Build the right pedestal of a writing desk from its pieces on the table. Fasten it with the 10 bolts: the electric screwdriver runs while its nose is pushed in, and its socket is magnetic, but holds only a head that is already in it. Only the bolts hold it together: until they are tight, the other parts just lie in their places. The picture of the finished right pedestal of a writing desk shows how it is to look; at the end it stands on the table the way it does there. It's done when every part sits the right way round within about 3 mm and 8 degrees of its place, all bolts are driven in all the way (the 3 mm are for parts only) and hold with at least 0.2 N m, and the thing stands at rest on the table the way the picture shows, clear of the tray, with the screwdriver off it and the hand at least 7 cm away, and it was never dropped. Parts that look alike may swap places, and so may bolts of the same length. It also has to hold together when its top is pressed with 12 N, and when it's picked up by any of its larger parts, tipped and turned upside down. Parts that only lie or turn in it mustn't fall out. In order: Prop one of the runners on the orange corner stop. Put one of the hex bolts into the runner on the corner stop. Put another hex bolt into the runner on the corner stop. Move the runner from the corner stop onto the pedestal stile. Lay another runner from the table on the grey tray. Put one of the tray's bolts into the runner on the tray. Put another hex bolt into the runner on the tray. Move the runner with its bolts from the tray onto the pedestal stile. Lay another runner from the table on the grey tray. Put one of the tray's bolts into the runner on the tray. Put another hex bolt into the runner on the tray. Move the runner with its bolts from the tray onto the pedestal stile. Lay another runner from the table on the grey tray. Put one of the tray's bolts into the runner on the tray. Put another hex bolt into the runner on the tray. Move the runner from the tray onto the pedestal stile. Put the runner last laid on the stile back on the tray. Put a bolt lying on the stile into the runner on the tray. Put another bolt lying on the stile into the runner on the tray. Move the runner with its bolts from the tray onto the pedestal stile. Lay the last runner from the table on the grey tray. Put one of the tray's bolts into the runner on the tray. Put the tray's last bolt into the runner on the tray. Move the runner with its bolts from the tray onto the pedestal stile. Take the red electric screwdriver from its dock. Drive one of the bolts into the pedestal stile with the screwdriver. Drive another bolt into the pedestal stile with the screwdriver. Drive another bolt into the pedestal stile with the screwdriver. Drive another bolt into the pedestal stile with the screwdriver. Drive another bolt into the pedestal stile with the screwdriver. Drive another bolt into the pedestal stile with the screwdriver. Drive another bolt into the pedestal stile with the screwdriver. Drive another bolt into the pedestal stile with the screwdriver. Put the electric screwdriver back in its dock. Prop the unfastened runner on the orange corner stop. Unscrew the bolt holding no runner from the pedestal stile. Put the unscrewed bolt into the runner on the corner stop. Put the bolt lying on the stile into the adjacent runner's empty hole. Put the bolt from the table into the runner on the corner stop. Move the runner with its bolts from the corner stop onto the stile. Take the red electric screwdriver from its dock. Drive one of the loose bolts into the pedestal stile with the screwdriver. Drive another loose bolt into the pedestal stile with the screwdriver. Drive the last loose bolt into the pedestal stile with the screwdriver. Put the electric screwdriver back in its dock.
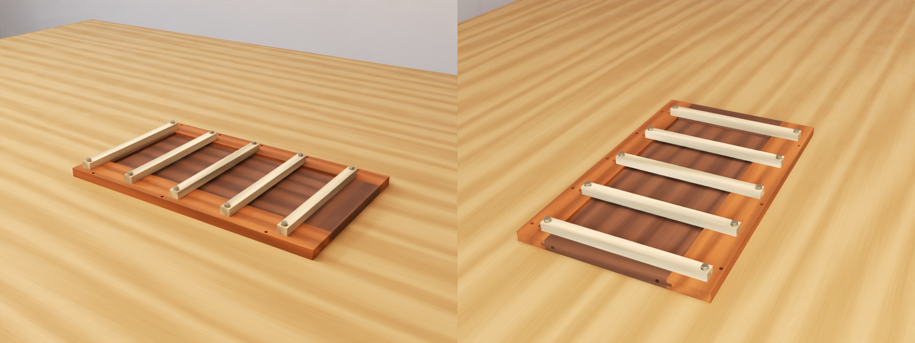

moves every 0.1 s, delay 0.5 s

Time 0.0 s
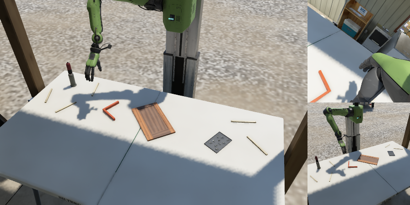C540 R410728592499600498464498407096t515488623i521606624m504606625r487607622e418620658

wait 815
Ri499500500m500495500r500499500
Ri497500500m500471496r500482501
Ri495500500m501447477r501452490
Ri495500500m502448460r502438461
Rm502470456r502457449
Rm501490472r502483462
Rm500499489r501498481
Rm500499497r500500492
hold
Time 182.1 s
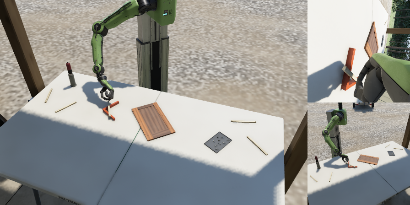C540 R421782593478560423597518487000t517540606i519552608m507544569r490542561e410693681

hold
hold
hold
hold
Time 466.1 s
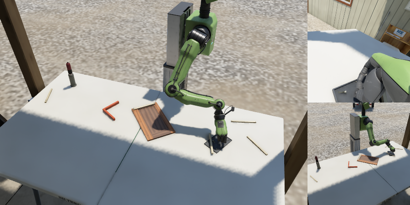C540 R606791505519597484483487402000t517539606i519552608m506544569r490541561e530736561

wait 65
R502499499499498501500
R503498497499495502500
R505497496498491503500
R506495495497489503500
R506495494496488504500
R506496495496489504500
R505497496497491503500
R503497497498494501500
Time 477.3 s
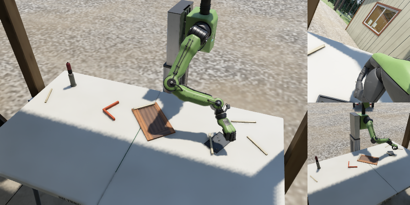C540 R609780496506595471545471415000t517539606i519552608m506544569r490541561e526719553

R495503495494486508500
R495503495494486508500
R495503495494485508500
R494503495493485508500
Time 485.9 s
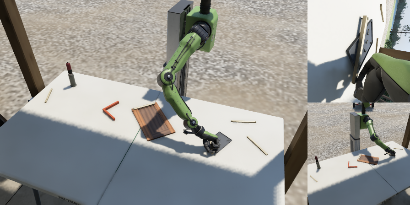C540 R588791484527557422589517543000t517539606i519552608m506544569r490541561e520708551

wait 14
R500500501499497498500
R500500501498494497500
R499500500497494496500
R499500500496493494500
R499500501496494494500
R499500501497495494500
R499500501497496494500
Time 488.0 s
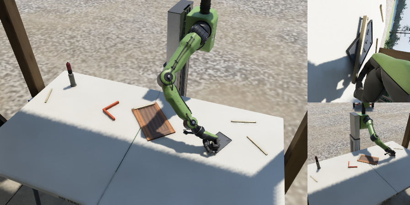C540 R588791485529556423588516545000t517539606i519552608m506544569r490541561e520708551

R499501500497497494500
R499500500497497494500
R499500501497498494500
R499501500497498494500
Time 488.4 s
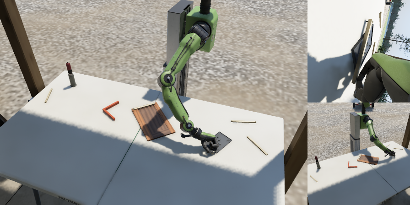C540 R588791485542549423584511553000t517539606i519552608m506544569r490541561e521713554

R499501501497499494500
hold
R500500500499500499500
hold
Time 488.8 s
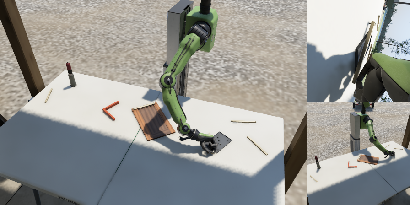C540 R588790485550541424582506557000t517539606i519552608m506544569r490541561e523718556

hold
hold
hold
hold
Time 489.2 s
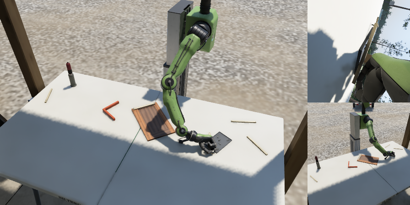C540 R588791485553536423582502558000t517539606i519552608m506544569r490541561e524721557

hold
hold
hold
hold
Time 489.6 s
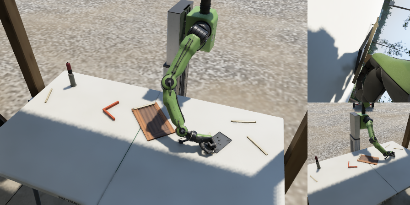C540 R588790485554535423582502558000t517539606i519552608m506544569r490541561e524721557

hold
hold
hold
hold
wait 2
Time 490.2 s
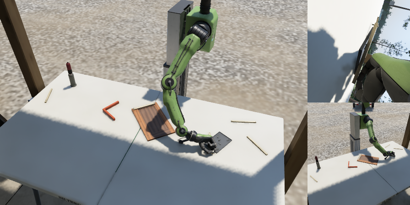C540 R588790485553535423582502558000t517539606i519552608m506544569r490541561e524721557

hold
hold
hold
hold
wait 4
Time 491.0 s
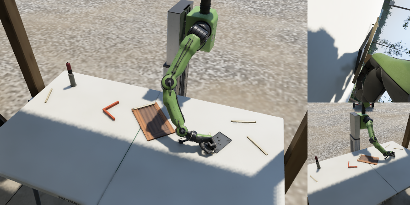C540 R588790485553535423582502558000t517539606i519552608m506544569r490541561e524721557

hold
R500501501
hold
R500500500
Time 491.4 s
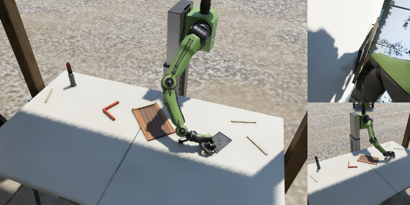C540 R588790485553535423582502558000t517539606i519552608m506544569r490541561e524721557

Rt500501500i500499500
Rt500499500i500501500
Rt500498500i500502500
Rt500497500i500503500
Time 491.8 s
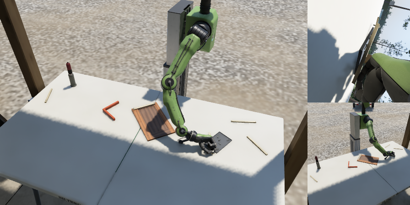C540 R588791485553535423582502558000t517539606i519552608m506544569r490541561e524721557

Rt500499500
Rt500501500
hold
hold
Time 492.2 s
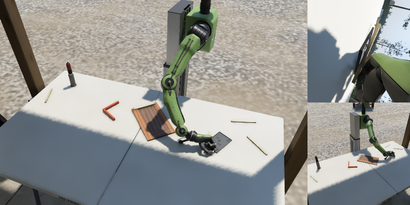C540 R588791485553535423582502558000t517538606i519552608m506544569r490541561e524721557

Ri499500500
R499500501
hold
R498499501500499500500t500499500i499502500
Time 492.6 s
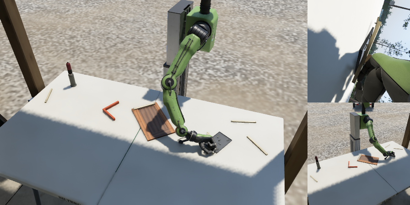C540 R588791485553535423582502558000t517538606i519554608m506544569r490541561e524721557

Rt500498500
R499499500t500499500i500501500
Rt500497500i499505500m500500502r500499502
R500499500t500497500m500500504r500499504
